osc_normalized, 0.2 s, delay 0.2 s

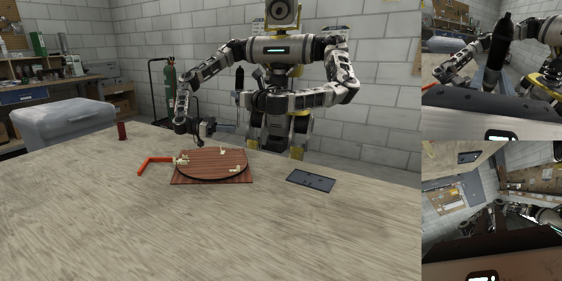R 450 -57 164, -33 94 -4, -95 -33 -1, 14. L 439 -38 298, -56 -83 0, -83 56 -3, 31. Base. Camera 1280 328 481, -80 -47 -37, -49 87 -4

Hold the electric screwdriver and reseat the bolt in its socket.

[-0.011, 0.016, 0.000, 0.000, 0.000, 0.000, 0.69, 0.000, 0.000, 0.000, 0.000, 0.000, 0.000, 0.62, 0.000, 0.000, 0.000]
